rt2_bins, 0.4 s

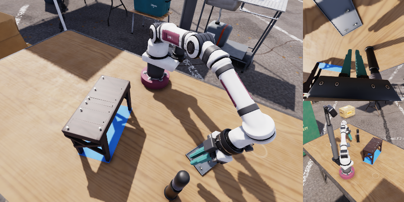R 390 358 99, 15 -33 -93, 90 44 -1, 11. Camera 645 293 619, -59 -28 -76, -49 87 7

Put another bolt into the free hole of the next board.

0 100 160 105 159 131 26 220
